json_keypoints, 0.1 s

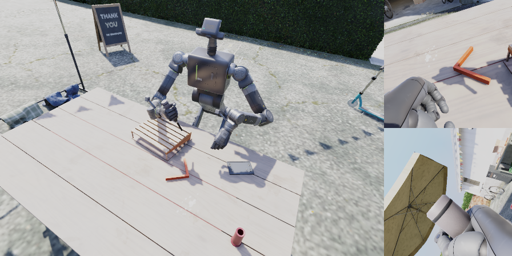R 491 13 339, -42 76 50, 90 42 12, 0, tips 37 65 102, 19 35 72, 5 33 72, -9 29 68, -21 28 67. L 467 227 111, -5 -36 -93, -100 -2 6, 5, tips 17 -32 106, 18 -62 108, 7 -44 75, -10 -40 66, -22 -39 59. Base. Camera 1292 431 948, -70 -29 -65, -42 90 5
{"right": {"points": [540.9, -77.5, 278.6, 481.7, 9.1, 337.6, 499.7, 17.5, 339.9], "thumb": [36.5, 65.2, 102.1], "index": [19.4, 34.6, 72.3], "middle": [5.3, 33.3, 72.0], "ring": [-8.9, 28.7, 68.4], "little": [-21.0, 27.8, 67.1]}, "left": {"points": [472.4, 270.2, 222.7, 453.9, 226.3, 111.8, 479.3, 226.8, 110.3], "thumb": [17.2, -32.4, 106.3], "index": [17.9, -61.7, 107.6], "middle": [6.5, -43.8, 74.6], "ring": [-9.9, -40.4, 66.2], "little": [-21.6, -39.3, 59.5]}, "base": [0.0, 0.0, 0.000]}

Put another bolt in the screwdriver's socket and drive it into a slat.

{"right": {"points": [541.8, -135.6, 289.4, 482.2, -48.7, 347.6, 500.2, -40.3, 350.0], "thumb": [34.4, 71.6, 97.7], "index": [21.6, 44.7, 54.3], "middle": [4.7, 42.3, 56.0], "ring": [-10.6, 42.6, 52.2], "little": [-21.3, 38.8, 46.1]}, "left": {"points": [468.3, 237.0, 232.2, 453.3, 222.4, 113.3, 478.7, 222.6, 112.8], "index": [17.6, -61.5, 107.4], "middle": [6.5, -44.0, 74.8], "ring": [-10.1, -40.4, 65.7], "little": [-21.3, -39.3, 59.0]}, "base": [-0.1, 0.0, 0.000]}
